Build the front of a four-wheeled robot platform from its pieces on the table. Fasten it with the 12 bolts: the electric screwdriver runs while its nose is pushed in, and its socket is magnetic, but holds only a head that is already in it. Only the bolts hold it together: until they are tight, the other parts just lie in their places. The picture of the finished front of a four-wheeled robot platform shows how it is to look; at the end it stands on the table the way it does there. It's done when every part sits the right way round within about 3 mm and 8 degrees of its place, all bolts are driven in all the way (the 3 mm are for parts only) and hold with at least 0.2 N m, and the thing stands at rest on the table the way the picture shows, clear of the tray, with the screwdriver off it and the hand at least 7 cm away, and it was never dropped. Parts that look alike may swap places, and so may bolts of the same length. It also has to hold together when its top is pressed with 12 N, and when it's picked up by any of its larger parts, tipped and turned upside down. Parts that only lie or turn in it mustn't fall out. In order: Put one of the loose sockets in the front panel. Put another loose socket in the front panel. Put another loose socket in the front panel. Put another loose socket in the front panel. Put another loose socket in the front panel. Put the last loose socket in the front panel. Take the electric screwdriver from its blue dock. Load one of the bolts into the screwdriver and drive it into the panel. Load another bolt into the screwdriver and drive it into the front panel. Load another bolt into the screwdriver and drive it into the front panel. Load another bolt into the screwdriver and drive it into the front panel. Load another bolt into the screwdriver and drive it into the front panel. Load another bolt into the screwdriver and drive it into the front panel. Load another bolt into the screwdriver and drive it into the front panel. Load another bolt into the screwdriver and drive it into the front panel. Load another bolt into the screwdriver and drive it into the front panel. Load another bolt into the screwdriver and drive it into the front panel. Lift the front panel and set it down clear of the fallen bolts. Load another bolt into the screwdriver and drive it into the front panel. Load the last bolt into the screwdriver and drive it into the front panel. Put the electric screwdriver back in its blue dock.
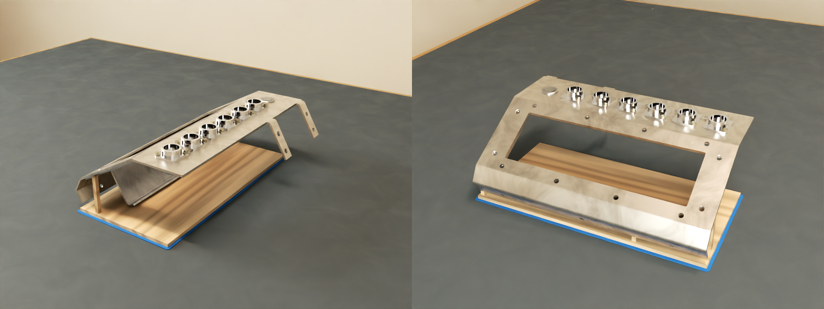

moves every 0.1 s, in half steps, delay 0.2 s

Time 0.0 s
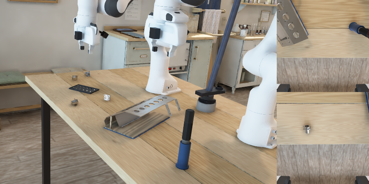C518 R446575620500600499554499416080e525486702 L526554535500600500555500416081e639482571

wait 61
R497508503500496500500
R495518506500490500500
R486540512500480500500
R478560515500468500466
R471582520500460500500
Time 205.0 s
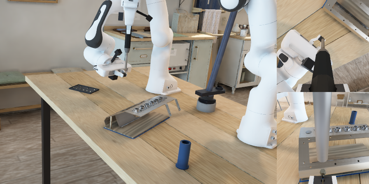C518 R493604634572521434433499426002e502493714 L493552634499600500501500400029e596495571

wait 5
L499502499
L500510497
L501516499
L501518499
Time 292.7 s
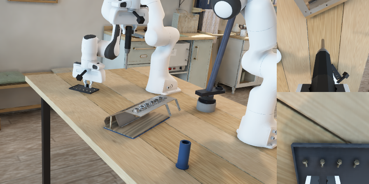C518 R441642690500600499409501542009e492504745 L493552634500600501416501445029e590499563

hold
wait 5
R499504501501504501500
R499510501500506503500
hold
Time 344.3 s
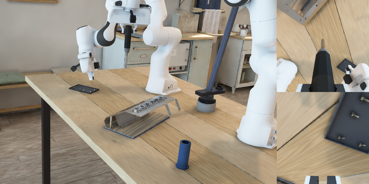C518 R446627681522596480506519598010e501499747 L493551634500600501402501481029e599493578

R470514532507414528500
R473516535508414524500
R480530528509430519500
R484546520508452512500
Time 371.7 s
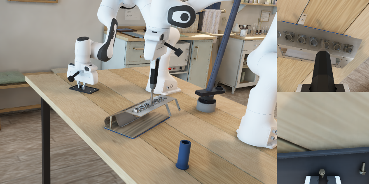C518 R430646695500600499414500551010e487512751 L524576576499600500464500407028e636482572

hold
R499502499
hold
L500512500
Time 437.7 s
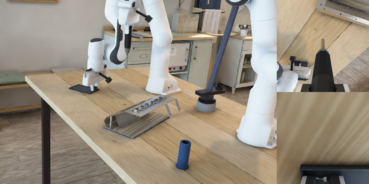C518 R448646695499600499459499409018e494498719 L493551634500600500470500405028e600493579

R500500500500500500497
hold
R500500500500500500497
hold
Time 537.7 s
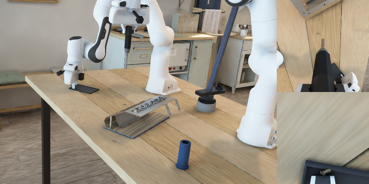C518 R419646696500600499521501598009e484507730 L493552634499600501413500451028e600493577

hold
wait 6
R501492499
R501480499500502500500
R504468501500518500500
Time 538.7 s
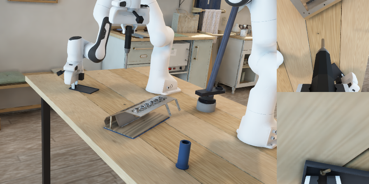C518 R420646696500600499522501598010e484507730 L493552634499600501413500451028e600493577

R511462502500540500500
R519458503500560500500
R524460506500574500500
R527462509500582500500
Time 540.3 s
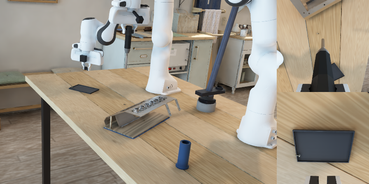C518 R436618701499600500590501457010e517486717 L493552634499600501413500451028e600493577

hold
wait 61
R497502500500494500503
R493504499500482500500
R486510498500462500500
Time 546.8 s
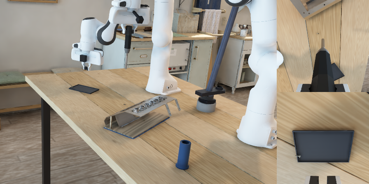C518 R436618701499600500590501457010e517486717 L493552634499600501413500451028e600493577

R474518495500440500500
R467526494501422499500
R466530493501412499500
R464530492500408500500e449526526
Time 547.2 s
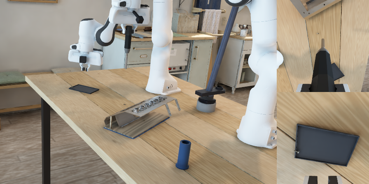C518 R433621700499600500599501483013e513487718 L493552634499600501413500451028e600493577

R463530493499408501500
R463528493499408501500
R463528490500408500500
R467536491500422500500
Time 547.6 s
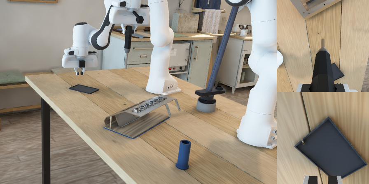C518 R425627699500600500587500549013e502493723 L493552634499600501413500451028e600493577

R477550495500446500500
R489554500499470501500
R497546500499488501500
R500530500
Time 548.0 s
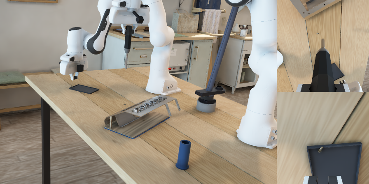C518 R418635697500600500547500588013e492500727 L493552634499600501413500451028e600493577

hold
hold
R500500500
hold
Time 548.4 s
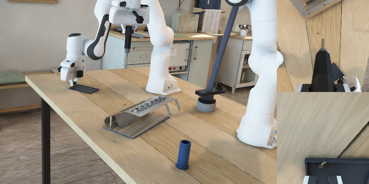C518 R418642697499600500542501591013e487504728 L493552634499600501413500451028e600493577

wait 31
R500502500
R499506499
R499510499499502499500
R499510499
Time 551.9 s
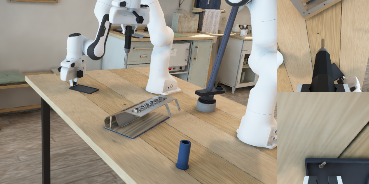C518 R418642697499600500542501591013e487504728 L493552634499600501413500451028e600493577

R500506500
hold
hold
hold
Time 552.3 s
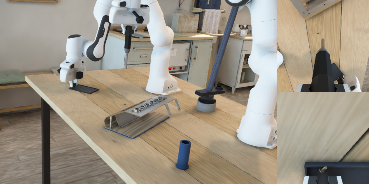C518 R418644697500600499543501590013e485506728 L493552634499600501413500451028e600493577

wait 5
R500502500
hold
R499504499
R499504499
hold
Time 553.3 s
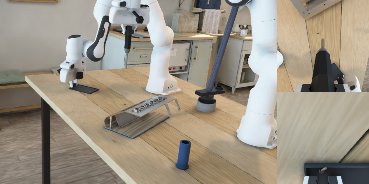C518 R418644697500600499543501590013e485506728 L493552634499600501413500451028e600493577

R500502500
R500504500501498501500
hold
R500502497
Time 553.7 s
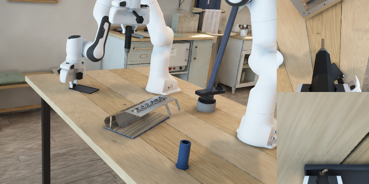C518 R418645697500600499543501590013e485506728 L493552634499600501413500451028e600493577

hold
R500502500
hold
hold
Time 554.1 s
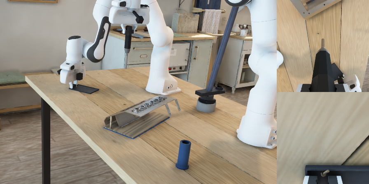C518 R418645696499600500542501591013e484507727 L493552634499600501413500451028e600493577

R500500500
R501502501
hold
hold
hold
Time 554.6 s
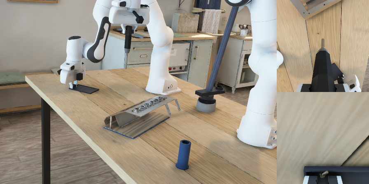C518 R418646696499600500542501591013e484507728 L493552634499600501413500451028e600493577

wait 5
R500502500
hold
hold
hold
hold
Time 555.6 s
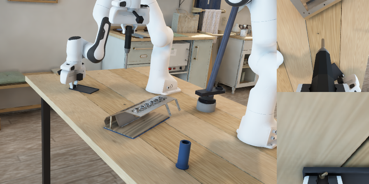C518 R418646696499600500542501591013e484507728 L493552634499600501413500451028e600493577

hold
R499500499500500500497
hold
R500500500501500499497
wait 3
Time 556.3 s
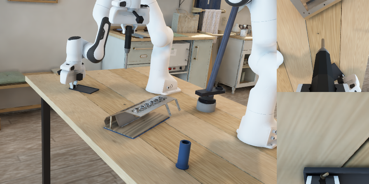C518 R418646696500600500542500591006e484507727 L493552634499600501413500451028e600493577

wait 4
R500496500
R500490500
R504484501
R513486501
R520490499
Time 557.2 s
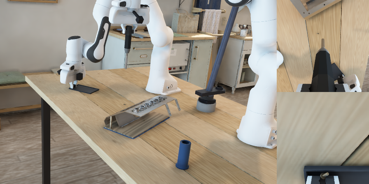C518 R418645696500600500542500591006e485506727 L493552634499600501413500451028e600493577

R527496497
R530498497
R532500497
R528500496
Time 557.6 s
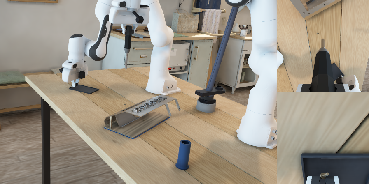C518 R422643696500600500542500591006e487504727 L493552634499600501413500451028e600493577

R521506498
R511510497
R504512498
R501510499
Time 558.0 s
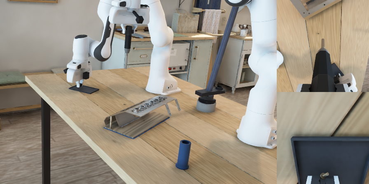C518 R428643696499600500542500591006e489502726 L493552634499600501413500451028e600493577

R497506500
hold
R500502500
hold
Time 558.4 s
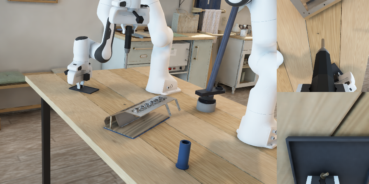C518 R428645695500600500542500591006e488503726 L493552634499600501413500451028e600493577

hold
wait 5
R500500500500500500509
hold
hold
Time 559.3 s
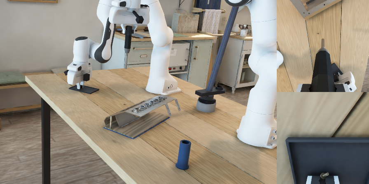C518 R428645695500600500542500591006e487503726 L493552634499600501413500451028e600493577

hold
hold
hold
hold
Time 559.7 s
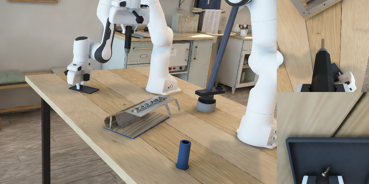C518 R428645695500600500542500591015e487503726 L493552634499600501413500451028e600493577

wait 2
R500490500
R500480500
R500472500
R500472500
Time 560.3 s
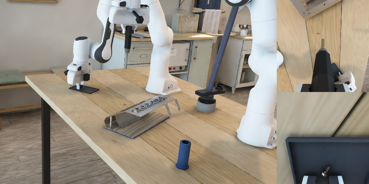C518 R428645695500600500542500591015e488503726 L493552634499600501413500451028e600493577

R499480501
hold
hold
hold
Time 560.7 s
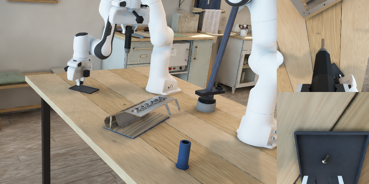C518 R428639695499600500542500591015e492500726 L493552634499600501413500451028e600493577

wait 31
R500500500500508500500
R501500501499520501500
R502500504499538501500
R505500507500558500497
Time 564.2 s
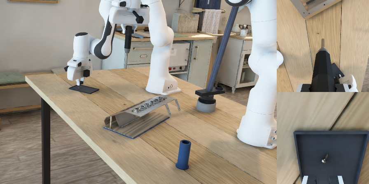C518 R428640696500600500546500589015e492499726 L493552634499600501413500451028e600493577

R505500507500574500500
R505500510500582500497
R505500510500586500500
R505500510501586501500
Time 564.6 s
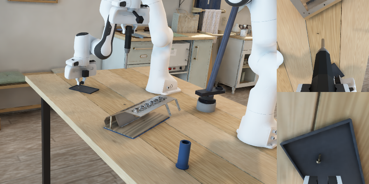C518 R429640697500600500581501559009e493498723 L493552634499600501413500451028e600493577

R505500507501584501500
R503498508500584500500
R505498510500584500500
R506500511501584501500
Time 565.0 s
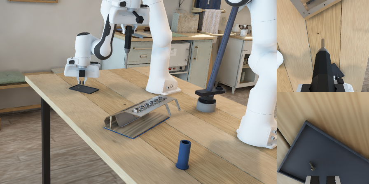C518 R430640699499600500600501506009e494498719 L493552634499600501413500451028e600493577

R506502511501584501500
R505502510500584500500
R506500508500584500500
R506500508500584500500
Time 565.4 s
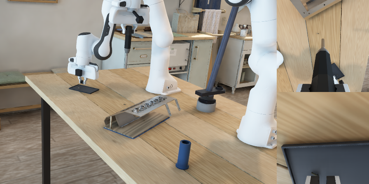C518 R431640701499600500584501445009e495497715 L493552634499600501413500451028e600493577

R505500510500584500500
R505500510501584499500
R505500507501584499500
R503500508500584500500
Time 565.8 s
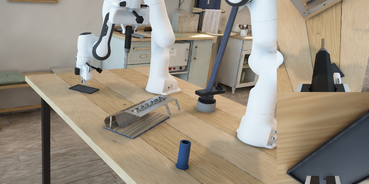C518 R432640703499600500534500406009e496496712 L493552634499600501413500451028e600493577

R505500510500584500500
R505500510500584500500
R505500507500582500500
R505502507501578499500
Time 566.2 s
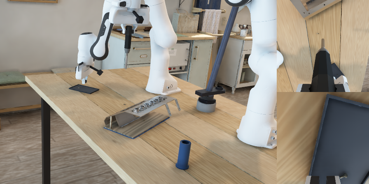C518 R433640705500600500471500404009e497496708 L493552634499600501413500451028e600493577

R505502507501564499500
R502500504501542501500
R501500501500522500500
hold
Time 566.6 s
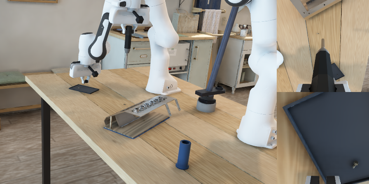C518 R434640707500600500424500435009e498496705 L493552634499600501413500451028e600493577

hold
hold
hold
hold
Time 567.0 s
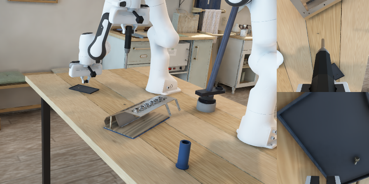C518 R434640707500600500418500443009e498496704 L493552634499600501413500451028e600493577

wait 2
R493502496
R481504488
R471506479
R465506473501500501500
R465506476
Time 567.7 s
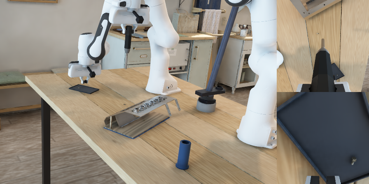C518 R432641706500600500418500443009e497497703 L493552634499600501413500451028e600493577

R472506480
R481502488
hold
hold
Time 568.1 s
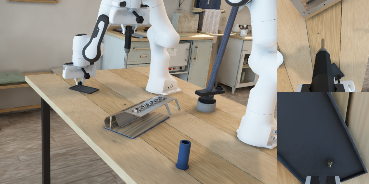C518 R425642701500600500418500443009e494500700 L493552634499600501413500451028e600493577

hold
R500500500
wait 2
R500502500
R500506500500502500500
R499508499
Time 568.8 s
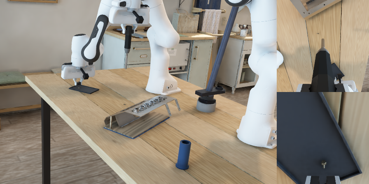C518 R424642700499600500418500443009e494501700 L493552634499600501413500451028e600493577

R499508499
R499508499499502499500
hold
hold
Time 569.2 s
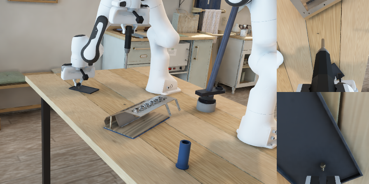C518 R424643700499600500418500443009e493502699 L493552634499600501413500451028e600493577

hold
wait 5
R500502500
R500504500
hold
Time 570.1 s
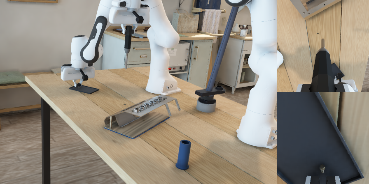C518 R424644700500600500417500444009e492502700 L493552634499600501413500451028e600493577

R500504500500500503500
R501504501
R501504501
R499502501
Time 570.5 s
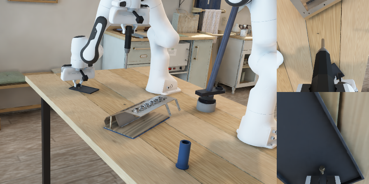C518 R424645700499600500417499444009e492503699 L493552634499600501413500451028e600493577

hold
hold
hold
R500502500
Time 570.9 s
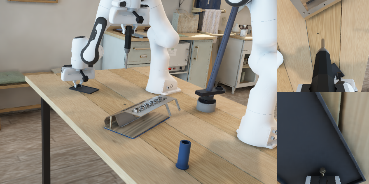C518 R424645700499600500417499444009e491503699 L493552634499600501413500451028e600493577

hold
hold
R499500499
hold
R500502500
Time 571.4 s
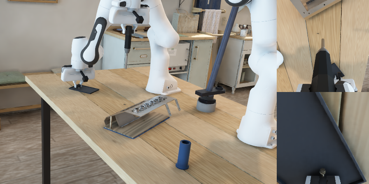C518 R424646700499600500417499444009e491503699 L493552634499600501413500451028e600493577

hold
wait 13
R500502500
hold
hold
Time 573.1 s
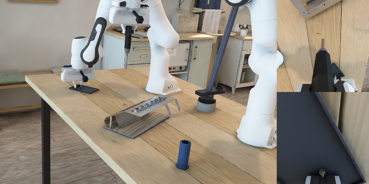C518 R424646700499600500417499444009e491503699 L493552634499600501413500451028e600493577

hold
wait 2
R500500500500498500491
hold
hold
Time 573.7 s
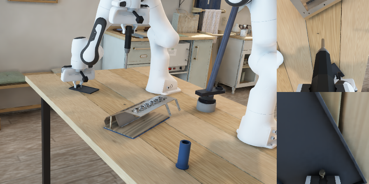C518 R424646700499600500417499444009e491504699 L493552634499600501413500451028e600493577

hold
hold
hold
hold
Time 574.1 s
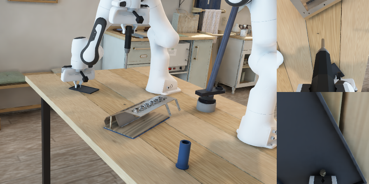C518 R424646700499600500418499443001e491504699 L493552634499600501413500451028e600493577

hold
hold
hold
hold
